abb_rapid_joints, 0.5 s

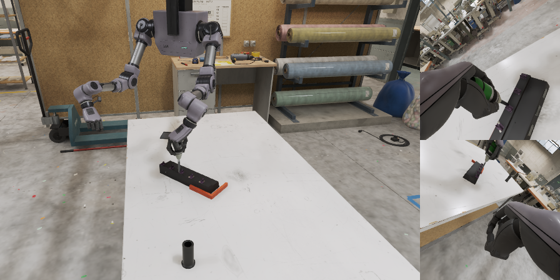R joints 28 7 74 38 -84 -60, 579 -230 143, 0 0 -100, 50 87 0, 0, tips 16 41 108, 21 51 109, 5 44 70, -11 40 62, -27 38 56. L joints 42 9 55 34 -77 -53, 645 290 172, -6 3 -100, -69 72 7, 29, tips 15 -24 124, 22 -68 125, 5 -68 125, -12 -43 56, -28 -40 51. Torso joints 563. Base. Camera 1704 847 831, -84 -32 -45, -36 93 2
T_ROB_R: MoveAbsJ [28.0,6.5,73.8,38.2,-83.6,-60.2], vmax, fine, tool0;
T_ROB_R: g_MoveTo 0.0;
T_ROB_R: Set_thumb [15.7,41.0,107.6];
T_ROB_R: Set_index [21.2,50.7,109.2];
T_ROB_R: Set_middle [5.0,43.9,69.8];
T_ROB_R: Set_ring [-11.4,40.2,62.4];
T_ROB_R: Set_little [-27.2,38.1,56.5];
T_ROB_L: MoveAbsJ [42.1,9.5,54.7,33.9,-77.2,-52.7], vmax, fine, tool0;
T_ROB_L: g_MoveTo 28.6;
T_ROB_L: Set_thumb [14.6,-24.4,124.1];
T_ROB_L: Set_index [22.3,-68.0,125.4];
T_ROB_L: Set_middle [5.0,-68.1,125.4];
T_ROB_L: Set_ring [-11.8,-42.7,55.9];
T_ROB_L: Set_little [-27.7,-40.1,50.6];
Set_torso [562.9];
Set_base [0.0,0.0,0.0];

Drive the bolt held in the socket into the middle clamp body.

T_ROB_R: g_MoveTo 0.6;
T_ROB_R: Set_thumb [16.0,42.2,107.0];
T_ROB_R: Set_index [21.2,49.9,108.1];
T_ROB_R: Set_ring [-11.5,40.2,62.4];
T_ROB_R: Set_little [-27.2,38.0,56.6];
T_ROB_L: MoveAbsJ [42.4,9.4,54.2,33.9,-77.1,-52.9], vmax, fine, tool0;
T_ROB_L: g_MoveTo 13.8;
T_ROB_L: Set_thumb [18.5,-58.5,111.1];
T_ROB_L: Set_index [21.4,-48.0,118.4];
T_ROB_L: Set_middle [5.0,-49.3,117.4];
T_ROB_L: Set_ring [-11.5,-41.9,56.3];
T_ROB_L: Set_little [-27.4,-39.6,51.1];
